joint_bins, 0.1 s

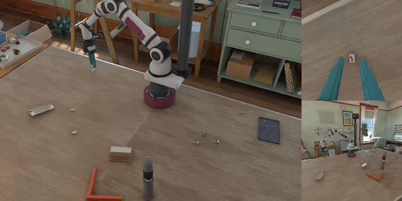R joints 96 49 84 -17 54 -80, -55 -468 809, -3 0 -100, 47 88 -1, 29. Camera 989 457 1718, -66 -34 -67, -45 89 -1

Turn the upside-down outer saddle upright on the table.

125 130 123 119 137 160 103
